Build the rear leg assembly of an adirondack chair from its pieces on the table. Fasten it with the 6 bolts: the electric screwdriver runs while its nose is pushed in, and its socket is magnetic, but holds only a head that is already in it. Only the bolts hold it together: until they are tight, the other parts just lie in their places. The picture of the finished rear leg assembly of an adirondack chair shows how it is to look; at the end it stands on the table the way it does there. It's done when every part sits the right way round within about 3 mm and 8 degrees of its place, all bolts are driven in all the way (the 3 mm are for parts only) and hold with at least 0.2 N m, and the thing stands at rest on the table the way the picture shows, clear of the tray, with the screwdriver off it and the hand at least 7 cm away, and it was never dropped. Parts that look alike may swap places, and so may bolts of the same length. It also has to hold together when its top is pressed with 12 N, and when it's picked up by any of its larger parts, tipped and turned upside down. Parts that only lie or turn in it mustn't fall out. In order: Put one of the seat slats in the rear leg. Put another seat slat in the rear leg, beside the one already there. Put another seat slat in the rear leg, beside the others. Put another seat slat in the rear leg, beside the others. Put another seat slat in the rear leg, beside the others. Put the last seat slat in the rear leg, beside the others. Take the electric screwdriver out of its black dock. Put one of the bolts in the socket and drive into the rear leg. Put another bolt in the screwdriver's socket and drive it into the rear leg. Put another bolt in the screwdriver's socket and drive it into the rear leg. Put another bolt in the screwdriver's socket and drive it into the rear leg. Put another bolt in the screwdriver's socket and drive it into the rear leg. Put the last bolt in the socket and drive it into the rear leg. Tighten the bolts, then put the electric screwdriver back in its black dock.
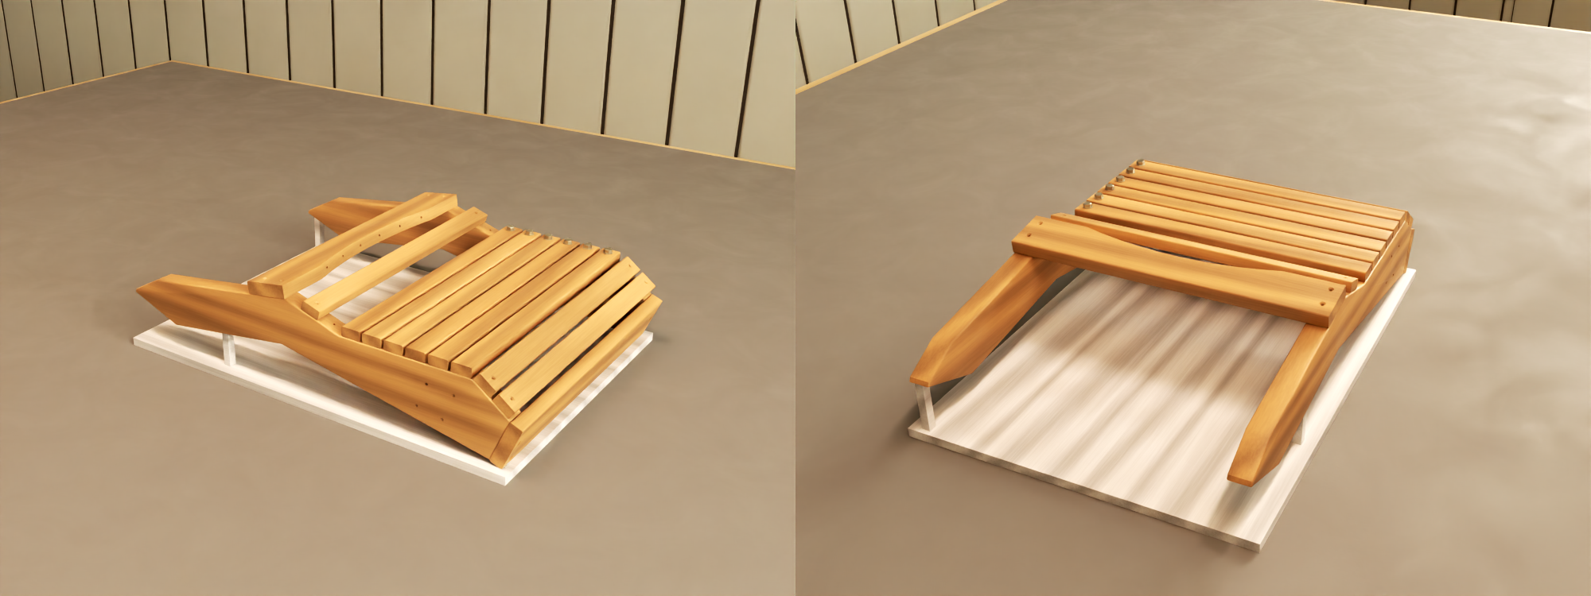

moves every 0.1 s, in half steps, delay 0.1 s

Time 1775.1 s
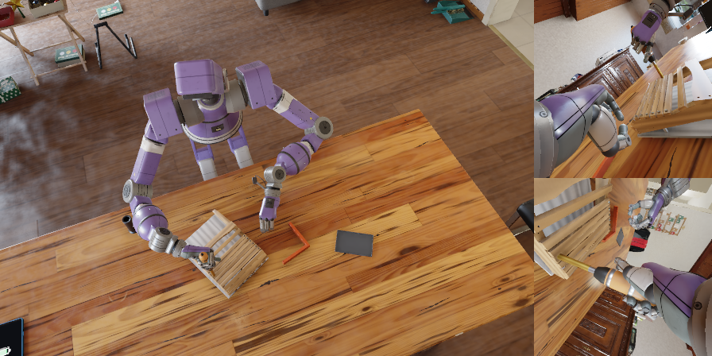C557 R426858373545536419586506551000t566596578i521532575m505528562r489528552e346853458 L470882427492589455516545588002t518466606i518440608m507457574r490460566e528852526

hold
hold
hold
hold
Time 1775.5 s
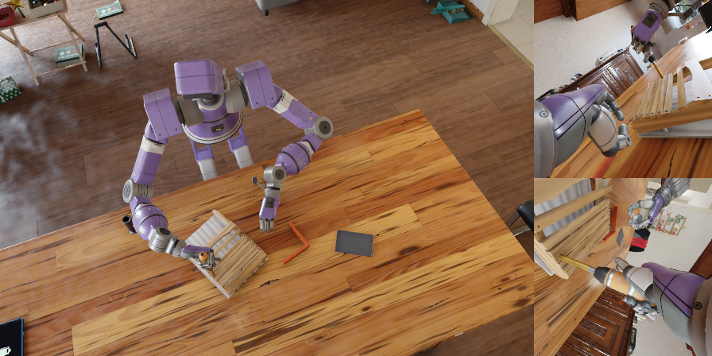C557 R426858373545536419586506551000t566596578i521532575m505528562r489528552e346853458 L470882427492589455516545588002t518466606i518440608m507457574r490460566e528852526

hold
hold
hold
hold
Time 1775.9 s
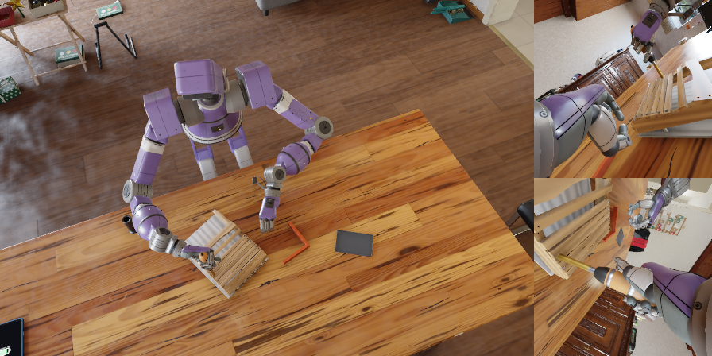C557 R426858373545536419586506551000t566596578i521532575m505528562r489528552e346853458 L470882427492589455516545588002t518466606i518440608m507457574r490460566e528852526

hold
hold
hold
R499498501
